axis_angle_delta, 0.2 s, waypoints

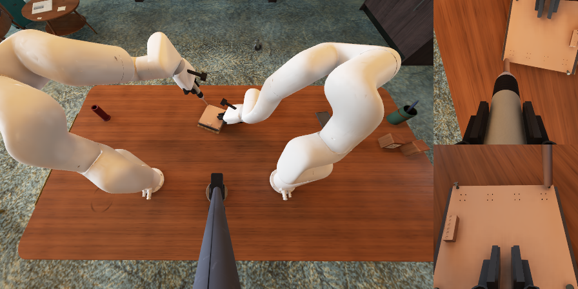R 413 -27 57, 31 71 -64, 92 -40 0, 10. L 478 116 210, 19 -32 -93, -94 22 -27, 31. Camera -100 0 786, 42 0 -91, 0 -100 0

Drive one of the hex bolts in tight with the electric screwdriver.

right position: -0.2 -0.1 -0.4; rotation: -0.57 0.82 0.01 0.5
left position: -0.1 0.0 -0.4; rotation: 0.62 0.78 0.02 0.2; gripper: 0.0
